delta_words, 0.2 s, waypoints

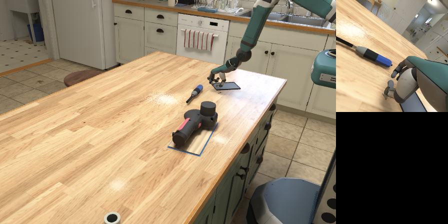R 284 617 1460, -9 99 -6, -75 -2 66, 3, tips 18 34 106, 18 60 107, 7 43 72. Base. Camera 653, 2 47 88, 100 -4 0

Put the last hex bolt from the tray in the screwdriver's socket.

R right 22 down 20 near 5 tipnear 3 cw 3 tipright 1 open 1t500499501i500501501m500500501
